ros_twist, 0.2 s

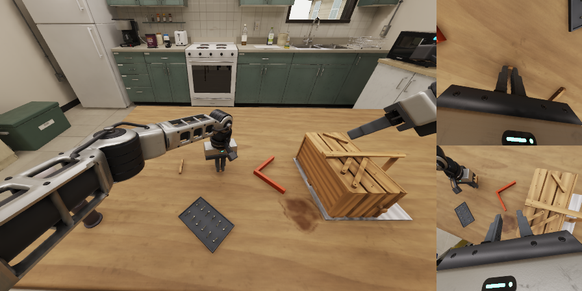R 431 -313 286, 47 32 -82, 48 -87 -6, 31. L 552 4 32, 0 0 -100, -22 98 -1, 9. Base. Camera 126 2 484, 78 2 -62, 2 -100 0

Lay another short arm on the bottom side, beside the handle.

right_twist: {linear: {x: 0.000, y: 0.167, z: -0.033}, angular: {x: 0.40, y: 0.35, z: -0.12}}
right_gripper: {position: 0.031}
left_twist: {linear: {x: -0.051, y: 0.001, z: 0.142}, angular: {x: -0.29, y: 0.01, z: -0.10}}
left_gripper: {position: 0.000}
cmd_vel: {linear: {x: 0.000, y: 0.000}, angular: {z: 0.00}}
